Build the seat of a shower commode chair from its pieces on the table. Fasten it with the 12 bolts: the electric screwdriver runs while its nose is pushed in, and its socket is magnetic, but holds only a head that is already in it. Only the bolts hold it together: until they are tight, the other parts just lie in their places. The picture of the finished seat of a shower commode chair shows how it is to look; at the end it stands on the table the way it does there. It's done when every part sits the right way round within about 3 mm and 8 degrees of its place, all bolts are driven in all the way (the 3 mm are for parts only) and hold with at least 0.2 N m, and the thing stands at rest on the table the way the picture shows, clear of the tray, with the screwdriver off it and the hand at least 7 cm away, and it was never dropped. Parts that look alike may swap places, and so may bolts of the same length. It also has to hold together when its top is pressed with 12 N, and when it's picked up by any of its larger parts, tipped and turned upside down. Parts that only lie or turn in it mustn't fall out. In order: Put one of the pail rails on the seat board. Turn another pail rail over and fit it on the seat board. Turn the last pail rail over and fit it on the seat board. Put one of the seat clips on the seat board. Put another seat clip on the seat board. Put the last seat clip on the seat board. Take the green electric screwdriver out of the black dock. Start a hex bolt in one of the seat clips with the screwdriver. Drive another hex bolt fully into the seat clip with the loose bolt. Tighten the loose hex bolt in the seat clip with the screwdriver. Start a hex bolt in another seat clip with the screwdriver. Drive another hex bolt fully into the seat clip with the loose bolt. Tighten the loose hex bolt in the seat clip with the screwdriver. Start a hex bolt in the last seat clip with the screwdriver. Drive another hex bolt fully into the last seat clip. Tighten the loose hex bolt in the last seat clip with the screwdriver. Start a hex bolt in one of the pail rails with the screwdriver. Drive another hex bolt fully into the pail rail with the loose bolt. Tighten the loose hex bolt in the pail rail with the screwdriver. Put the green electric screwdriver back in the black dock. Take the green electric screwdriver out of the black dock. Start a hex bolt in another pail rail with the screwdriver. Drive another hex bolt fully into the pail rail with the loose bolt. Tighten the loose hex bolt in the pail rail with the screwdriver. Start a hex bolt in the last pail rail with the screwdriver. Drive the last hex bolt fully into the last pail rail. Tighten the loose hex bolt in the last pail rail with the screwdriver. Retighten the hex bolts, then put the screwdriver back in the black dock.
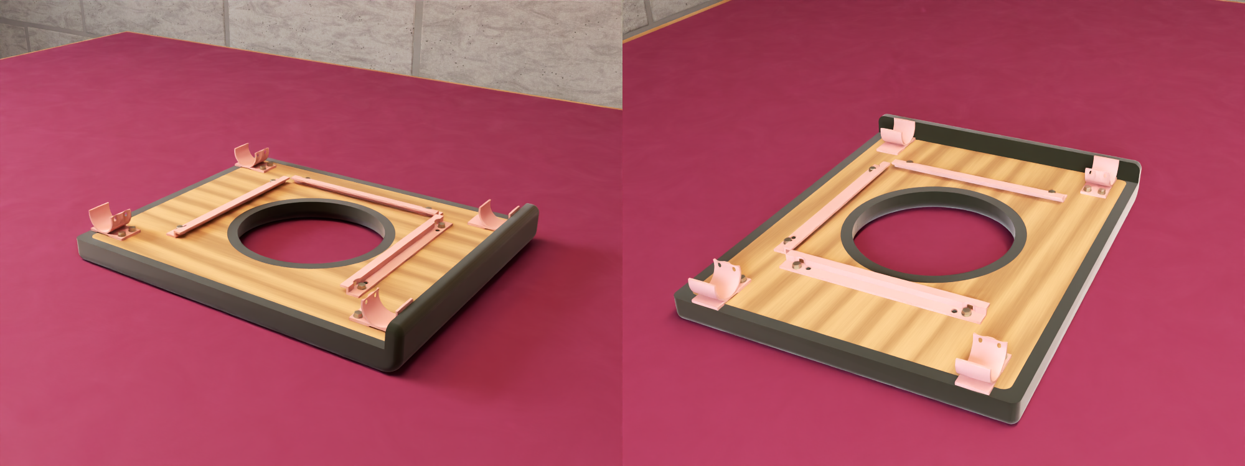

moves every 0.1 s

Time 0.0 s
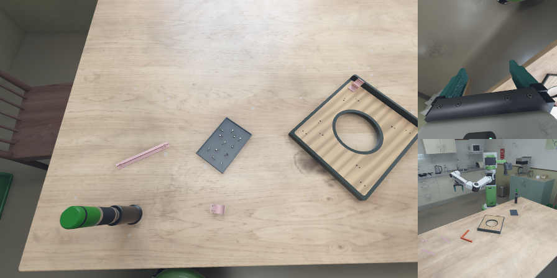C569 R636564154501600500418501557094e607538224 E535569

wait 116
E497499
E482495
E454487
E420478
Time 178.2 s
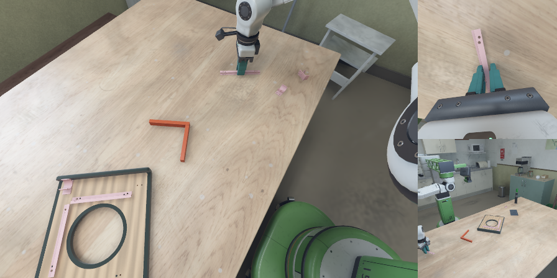C563 R531630391500600499499501600015e583525347 E443563

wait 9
R499499499
hold
hold
R500500499500500500497
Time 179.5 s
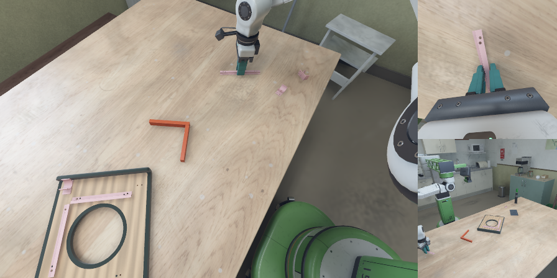C563 R530629390500600499499501600015e583524347 E443563

hold
hold
hold
R500499500500500500497
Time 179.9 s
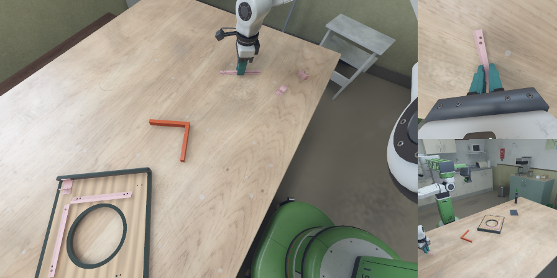C563 R530629390500600499499501600012e583524347 E443563

hold
R500500500
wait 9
R500499500
R500496500
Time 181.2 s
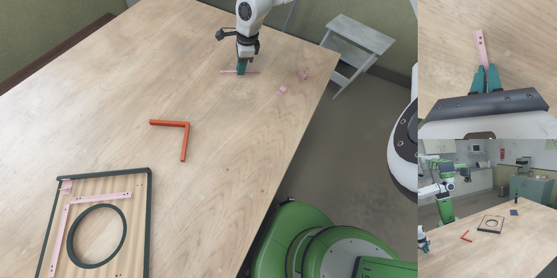C563 R530629390500600499499501600010e583524347 E443563

R500492499
R500484500
R500477500
R498474497
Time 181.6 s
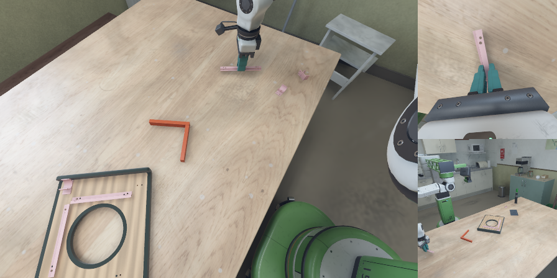C563 R530623390500600499499501600010e584520347 E443563

R494474493
R485480485
R475487476
R467494467500499500500
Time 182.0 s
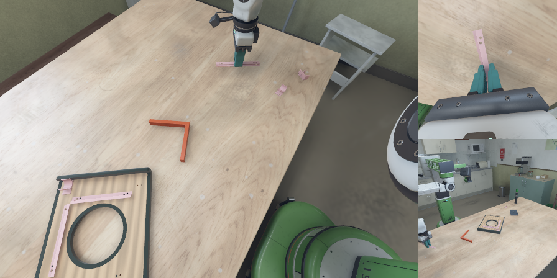C563 R524615384500600499499501600010e583512347 E443563

R462498462
R460500460500499500500
R460500459
R461498458500499500500
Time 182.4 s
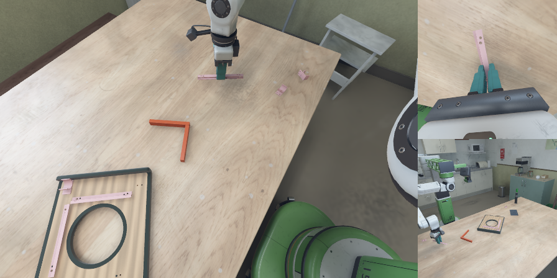C563 R508615368500600499497501600010e573509350 E443563

R460497457
R459498454500499500500
R459500451
R461499448499499500500
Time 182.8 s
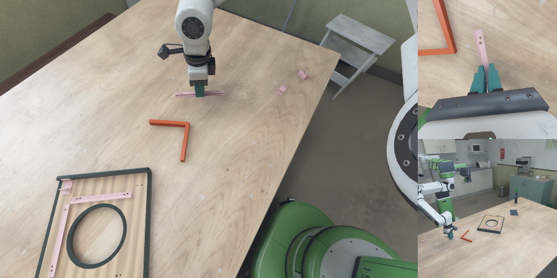C563 R490614348501600500496500600010e556507352 E443563

R464498446
R468498447500499500500
R472499449
R473500451500499500500
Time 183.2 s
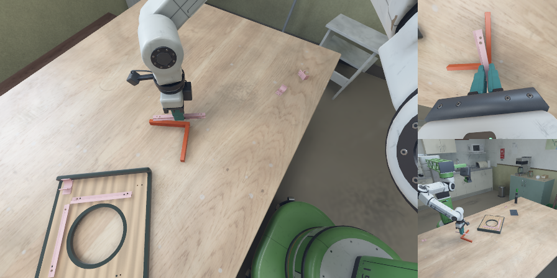C563 R476614326501600500495500600010e537506352 E443563

R471501451
R472500447499499500500
R474499443499498500500
R479499440
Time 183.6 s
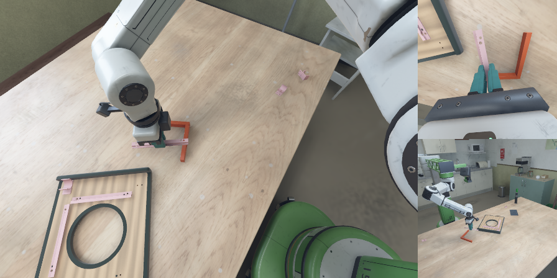C563 R464614304501600499493501600010e517509347 E443563

R484500438500499501500
R489500440
R492500443500499500500
R493500444
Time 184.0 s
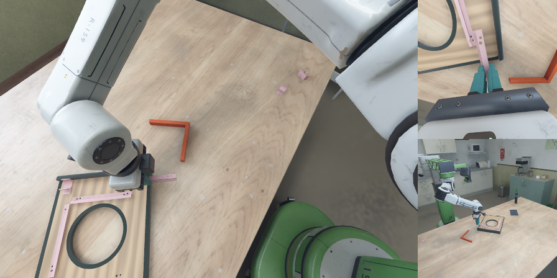C563 R459614279501600500492500600010e497512337 E443563

R494500443500499500500
R495502450
R495505460
R497510474
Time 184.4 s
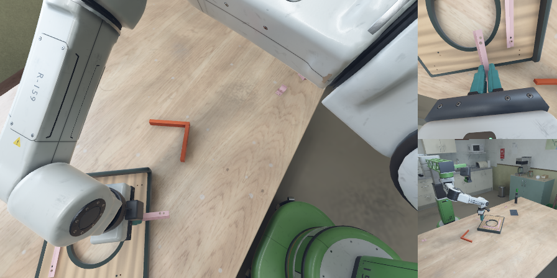C563 R456615258501600500491500600010e481516325 E443563

R499515486
R500512495
R500505499
hold
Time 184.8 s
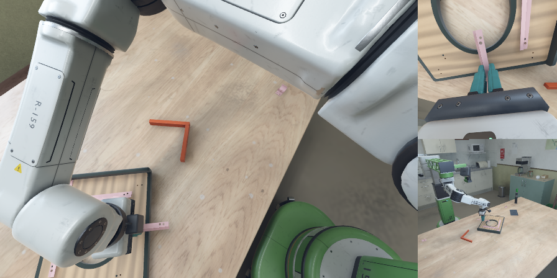C563 R456620254501600500491500600010e478520322 E443563

hold
hold
hold
R500500500
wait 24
R500503499
R501508499
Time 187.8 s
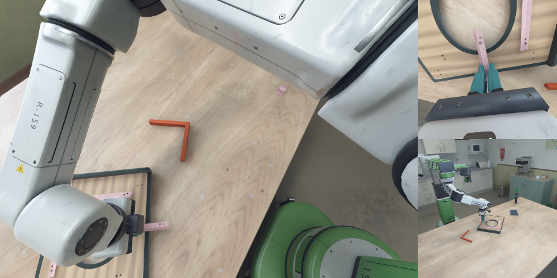C563 R456621254501600500491500600010e478520321 E443563

R501510499
R500508500500499500500
R499505500
R500503501500500500505
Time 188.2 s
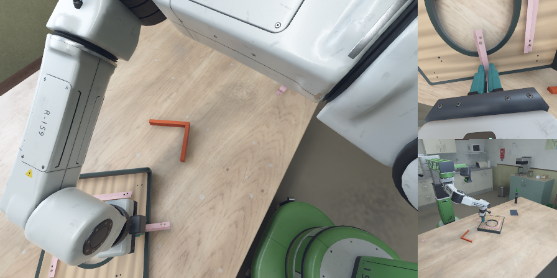C563 R456624254501600500490500599010e478523321 E443563

hold
R500500500
hold
hold
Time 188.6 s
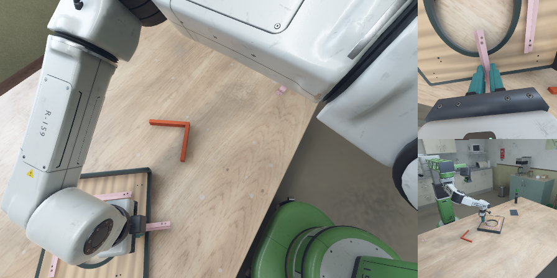C563 R456624254501600500490500600015e478523321 E443563

hold
hold
hold
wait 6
R500498500500500500503
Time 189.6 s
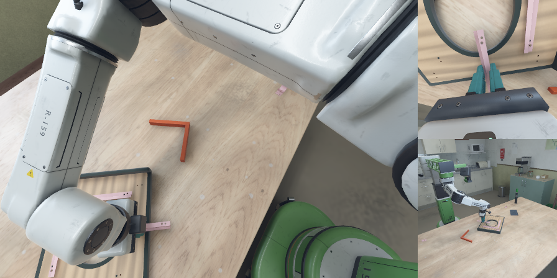C563 R456624254501600500490500600015e478523321 E443563

R500494500
R502490499502500500500
R504485498507500501500
R507485497513500501497
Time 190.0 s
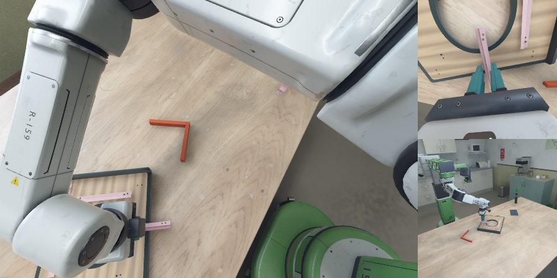C563 R457619253500600507490493599018e476520319 E443563

R511489497520500502500
R514495497526500503500
R516498497530500503507
R517500497531500503500
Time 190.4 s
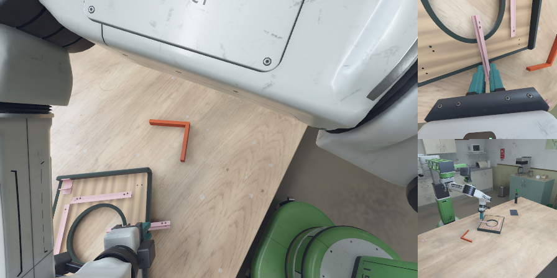C563 R463617252497590543491457590015e463515297 E443563

R517501496532500503500
R516501496531500503500
R515501496529500503500
R512501497524500503500
